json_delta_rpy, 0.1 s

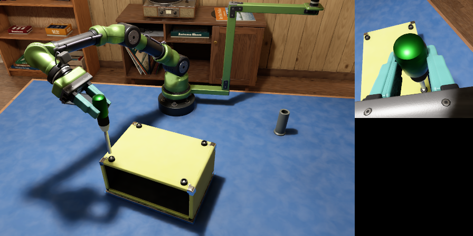R 515 -132 344, 28 80 -53, 94 -34 0, 37. Camera 1140 166 814, -78 -11 -61, -13 99 -1

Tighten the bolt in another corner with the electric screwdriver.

{"arm": {"position": {"x": -1.9, "y": -4.6, "z": -2.9}, "grip": 0.00}}
